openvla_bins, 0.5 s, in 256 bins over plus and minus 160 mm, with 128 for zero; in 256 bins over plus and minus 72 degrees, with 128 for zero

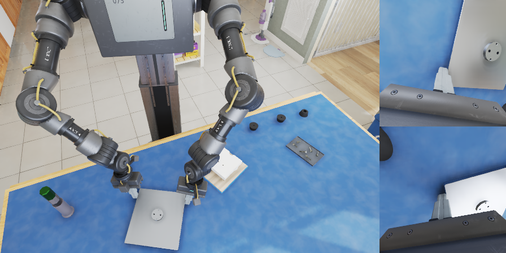R -229 285 966, 18 78 60, 98 -6 -21, 0. L -8 303 945, -17 75 64, -98 -21 -2, 0. Base. Camera 929, -2 -66 -75

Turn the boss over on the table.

128 110 114 121 132 123 1 126 110 114 123 123 134 0 128 128 128
